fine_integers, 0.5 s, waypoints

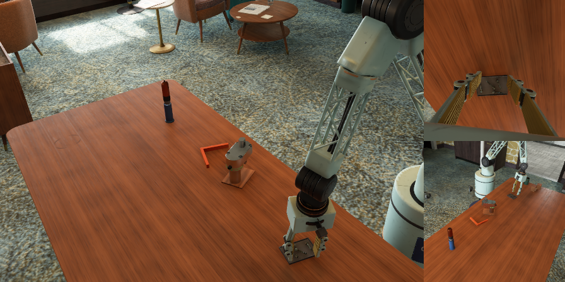R 326 -439 61, -14 -5 -99, 36 -93 0, 76. Base. Camera 1296 -429 1161, -79 -24 -57, -25 97 -6
32641,-43935,6062,30552,5773,-2232,7598,0,0,0

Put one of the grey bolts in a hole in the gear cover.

31994,-44451,6113,27596,8239,-7809,5482,2,3,-1
